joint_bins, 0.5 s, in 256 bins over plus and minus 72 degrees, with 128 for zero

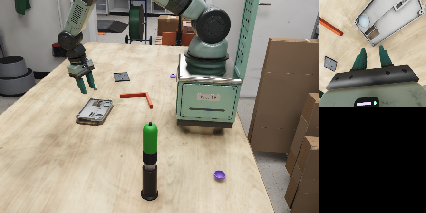R joints -9 55 -16 96 8 39 23, 476 -81 83, -15 -13 -98, 51 84 -19, 37. Camera 110 936 563, 5 -88 -47, -100 -7 3

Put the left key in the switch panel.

125 139 110 112 144 145 175 109
